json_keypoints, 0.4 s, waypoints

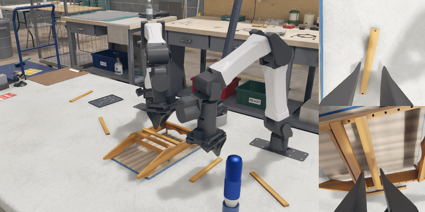R 335 -35 104, 0 21 -98, -100 6 1, 27. L 306 175 59, -1 0 -100, 4 100 0, 36. Camera 1151 657 618, -71 -59 -38, -64 77 -2
{"right": {"points": [334.8, -59.6, 221.1, 359.0, -36.1, 103.5, 311.7, -33.1, 103.9]}, "left": {"points": [307.3, 174.4, 178.8, 307.3, 202.7, 58.8, 305.1, 146.4, 58.8]}}

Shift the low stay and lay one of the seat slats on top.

{"right": {"points": [332.6, -57.1, 188.2, 358.3, -33.6, 71.0, 311.1, -30.2, 70.9]}, "left": {"points": [335.1, 170.0, 133.8, 336.7, 196.3, 13.7, 335.1, 142.4, 14.0]}}
